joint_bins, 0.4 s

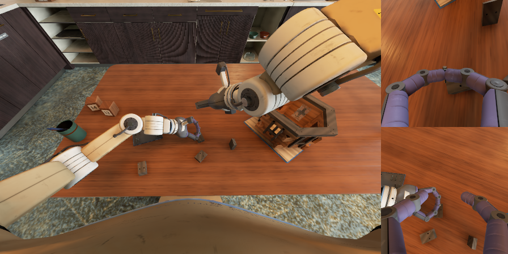R joints 121 13 -104 130 -70 -28 -85, 422 -64 261, 65 27 -71, 39 -92 0, 48, tips 0 -33 146, 0 32 146. L joints 37 16 -51 89 -42 -24 113, 441 -43 64, 33 -75 -57, -94 -21 -28, 0, tips 0 7 129, 0 -6 130. Torso joints 476. Base. Head 0 55. Camera 95 0 574, 57 0 -82, 0 -100 0

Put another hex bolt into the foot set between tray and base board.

128 128 128 128 128 128 128 99 128 128 128 128 128 128 108 114 140 114 144 135 152 0 128 128 128 128 128 128 128 128 128 128 128 128
